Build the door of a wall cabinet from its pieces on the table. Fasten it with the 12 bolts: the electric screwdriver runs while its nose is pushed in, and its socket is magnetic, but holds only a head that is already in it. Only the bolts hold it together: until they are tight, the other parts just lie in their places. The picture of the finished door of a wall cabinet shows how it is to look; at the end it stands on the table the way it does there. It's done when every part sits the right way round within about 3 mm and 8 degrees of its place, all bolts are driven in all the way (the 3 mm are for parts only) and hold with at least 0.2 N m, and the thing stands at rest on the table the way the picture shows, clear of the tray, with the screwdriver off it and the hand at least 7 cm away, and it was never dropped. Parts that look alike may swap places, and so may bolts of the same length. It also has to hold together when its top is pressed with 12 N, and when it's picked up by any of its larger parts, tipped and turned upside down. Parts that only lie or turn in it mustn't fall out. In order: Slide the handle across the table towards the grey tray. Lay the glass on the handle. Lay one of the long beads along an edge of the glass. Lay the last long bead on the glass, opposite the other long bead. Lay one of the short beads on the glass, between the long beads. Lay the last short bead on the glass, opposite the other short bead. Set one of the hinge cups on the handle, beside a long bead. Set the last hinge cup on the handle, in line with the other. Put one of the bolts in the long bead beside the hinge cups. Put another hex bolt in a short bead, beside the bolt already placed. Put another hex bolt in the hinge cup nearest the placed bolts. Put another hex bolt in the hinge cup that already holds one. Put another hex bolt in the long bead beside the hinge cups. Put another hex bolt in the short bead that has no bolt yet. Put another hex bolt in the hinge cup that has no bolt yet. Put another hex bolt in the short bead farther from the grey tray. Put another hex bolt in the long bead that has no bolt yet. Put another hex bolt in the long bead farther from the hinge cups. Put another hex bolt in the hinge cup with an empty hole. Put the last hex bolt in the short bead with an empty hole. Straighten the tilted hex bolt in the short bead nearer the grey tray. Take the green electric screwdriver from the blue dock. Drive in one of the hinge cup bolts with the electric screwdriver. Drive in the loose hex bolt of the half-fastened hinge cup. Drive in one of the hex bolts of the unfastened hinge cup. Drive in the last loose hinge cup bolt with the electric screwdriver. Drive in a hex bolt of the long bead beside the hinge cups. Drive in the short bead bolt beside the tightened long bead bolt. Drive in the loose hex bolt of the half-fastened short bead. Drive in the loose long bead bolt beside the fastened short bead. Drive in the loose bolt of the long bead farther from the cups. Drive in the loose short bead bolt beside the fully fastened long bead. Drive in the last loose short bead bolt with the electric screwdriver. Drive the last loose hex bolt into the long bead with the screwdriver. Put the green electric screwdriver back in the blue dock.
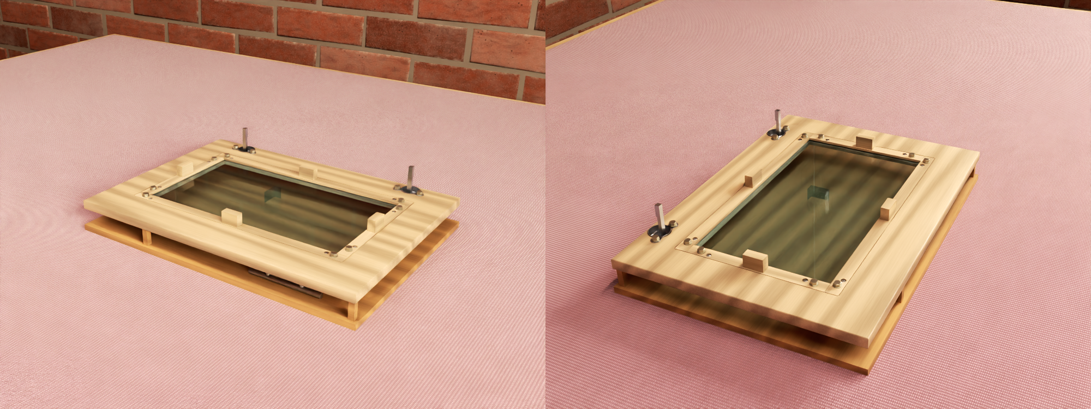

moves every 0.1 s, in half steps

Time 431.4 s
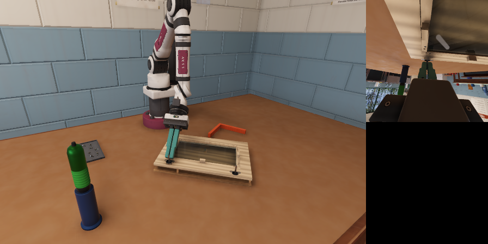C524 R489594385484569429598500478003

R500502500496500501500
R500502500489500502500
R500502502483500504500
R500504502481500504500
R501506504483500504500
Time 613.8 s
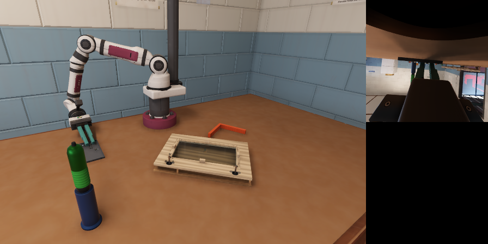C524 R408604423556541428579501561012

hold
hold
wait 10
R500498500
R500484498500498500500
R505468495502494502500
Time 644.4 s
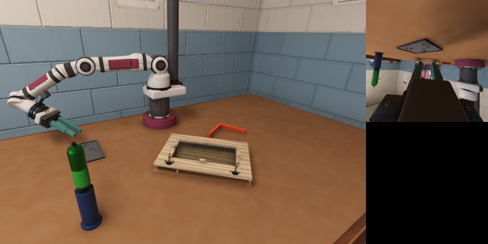C524 R397592423587546484517501599024

R502510498500500498500
R507522497498502498500
R511532496499502496500
R511538496499504496500
R511538498499504496500
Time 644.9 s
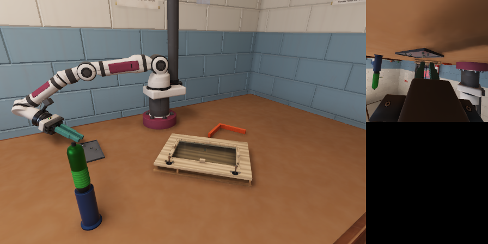C524 R400599423589543482519501598012

R508532500499504496500
R504522499
R502516498
R502510498
hold
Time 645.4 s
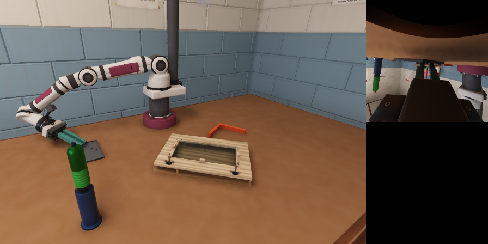C524 R401604422589541481520501598012

hold
hold
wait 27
R500500500500500498488
hold
hold
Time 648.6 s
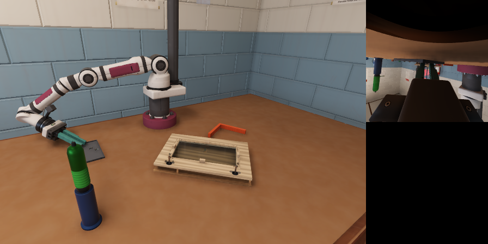C524 R401604422589541481520501598012

hold
hold
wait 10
R500496500
R502480498500500502500
R508466493495494503500
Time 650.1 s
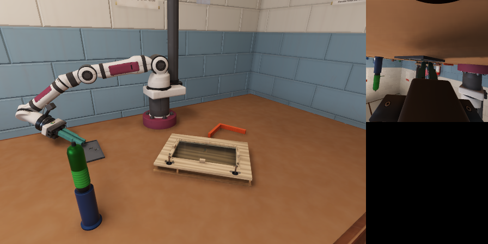C524 R401601422589542481520501598006

R521464478488480508500
R537466463481466512500
R550472458474458515500
R555480457470454514500
R557482455468452514500
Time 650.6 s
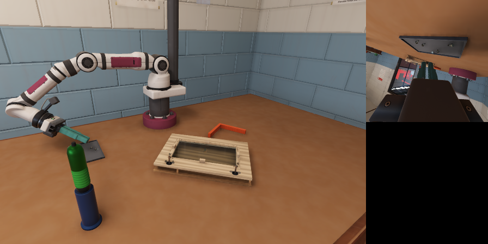C524 R412594412586551502484522596006

R559484454468450514500
R561486456469452512500
R563488456469452510500
R562490458470452508500
R562492458470450508500
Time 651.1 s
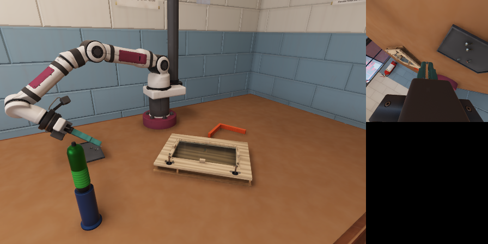C524 R429591400574563524442543569006

R564494461470450506500
R563494463468452505500
R567494464469452503500
R569494466471450504500
R571494466471450502500
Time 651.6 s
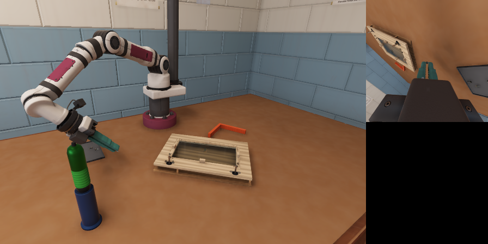C524 R447589389556574536418552521006

R571496466469450499500
R572496469469450499500
R574496471472450498500
R575496474472448498500
R577496476472448498500
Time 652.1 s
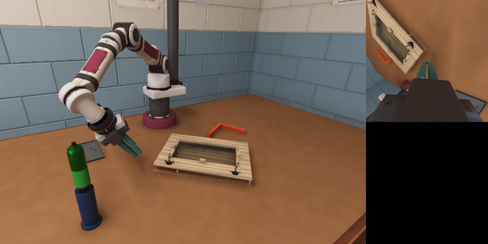C524 R466588381539584538421551467006

R577498478472450496500
R578500478473448494500
R580500479473448494500
R582498479473448494500
R584498482473450494500
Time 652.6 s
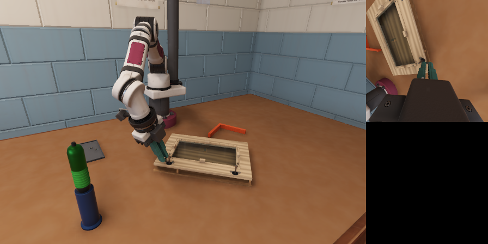C524 R488588375525591532450540423006

R583500485475450494500
R587500488475448492500
R588500491475446492500
R589502495475448492500
R590504499475448492500
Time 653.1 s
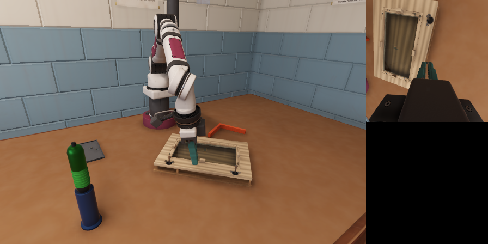C524 R509588373517596522491524403006

R592506502475448491500
R591508504475448491500
R587510507477450491500
R574514506481458494500
R550520505487472495500
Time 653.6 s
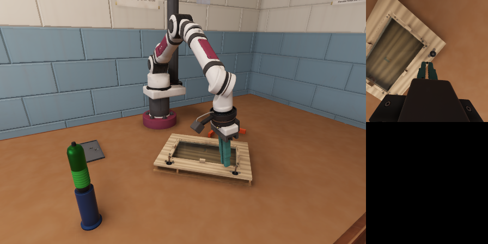C524 R534591374516598509540502408006

R528524502493484496500
R510522500
R504518501
hold
hold
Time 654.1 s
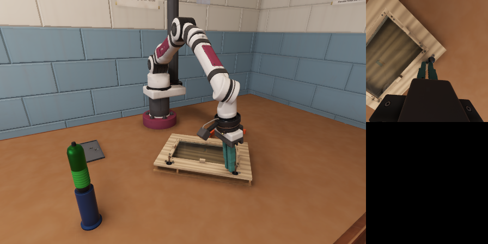C524 R536595374517598508543500410006

hold
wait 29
R500504498
R500506498
R500506500
R500506500
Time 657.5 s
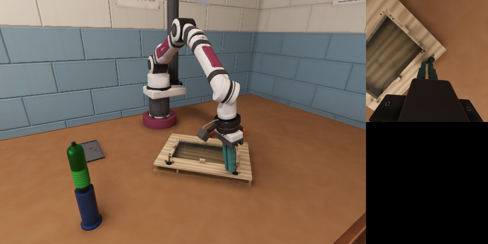C524 R536596374517598508543500410006

hold
hold
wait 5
R502502500
R504504501
R502504500
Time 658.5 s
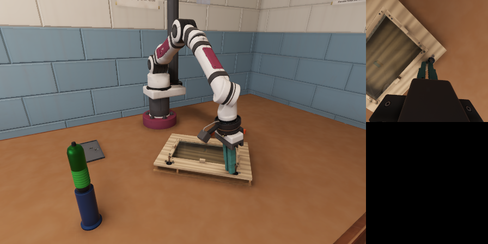C524 R537597374516598508543500410006

R500504500
hold
R498504500
R500504498
hold
R502504500
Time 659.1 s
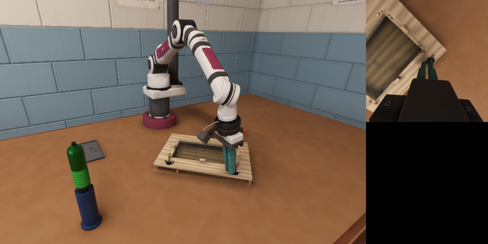C524 R536597374517598508543500410006

R500504502
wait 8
R500502500
R500500500
R498498500
hold
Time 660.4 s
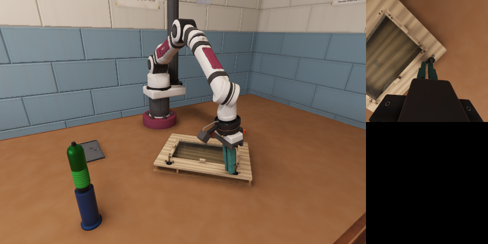C524 R536597374517598508543500410006

R500502500
hold
R502502498
hold
R500502500
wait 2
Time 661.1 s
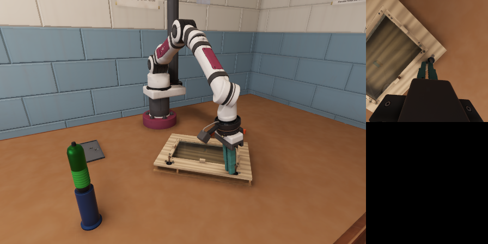C524 R536597374517598508543500410006

hold
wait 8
R500498502
hold
hold
R500502500
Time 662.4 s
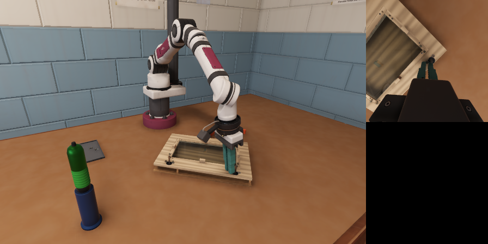C524 R536597374517598508543500410006

R500502498
hold
R502500500
hold
R500502500
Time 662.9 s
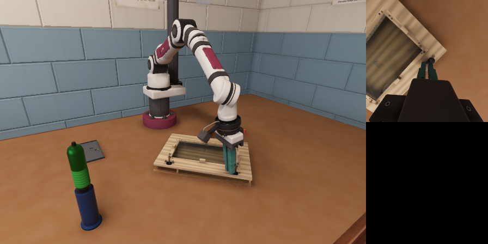C524 R537597374517598508543500410006

R498502498
hold
R500502500
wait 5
R500502502500500500515
R500502502500500500505
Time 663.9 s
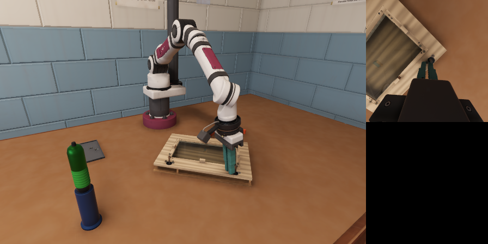C524 R536597374517598508543500410006

hold
hold
hold
hold
hold
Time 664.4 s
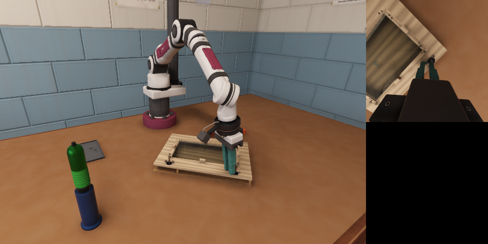C524 R536598374517598508543500410011

hold
hold
hold
hold
hold
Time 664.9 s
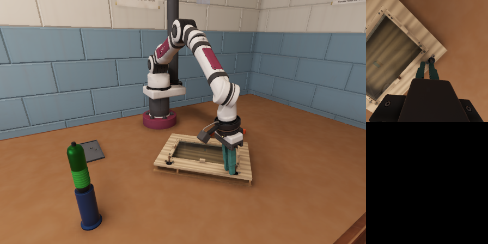C524 R536597374517598508543500410011

hold
hold
hold
hold
hold
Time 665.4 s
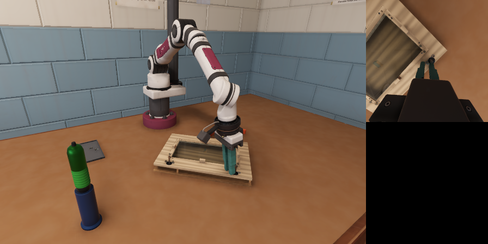C524 R536597374517598508543500410011

hold
hold
hold
hold
hold
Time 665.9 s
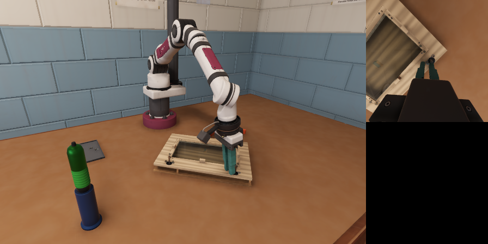C524 R536597374517598508543500410011

hold
hold
hold
hold
hold
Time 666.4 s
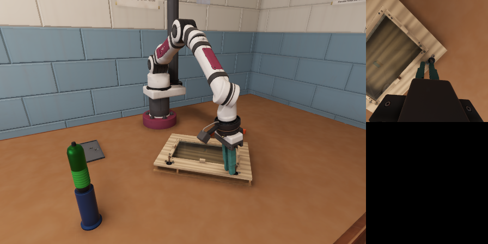C524 R536597374517598508543500410011

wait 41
R500496500
R498482500
R492466500
R466456499497498503500
R435456498495496505500
